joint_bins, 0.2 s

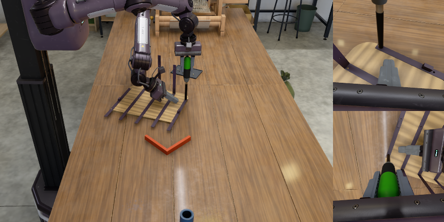R joints 104 -2 -122 64 -66 26 64, 561 3 935, 0 -1 -100, -100 -7 0, 30. L joints 74 -1 -125 83 -52 -64 -2, 512 -21 785, 79 5 -61, 6 -100 0, 0. Torso joints 750. Base. Camera 469 -1368 1655, 0 82 -57, 100 0 0

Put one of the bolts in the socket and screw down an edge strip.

128 129 128 129 128 128 128 0 128 128 128 128 128 128 128 1 128 128 128 128
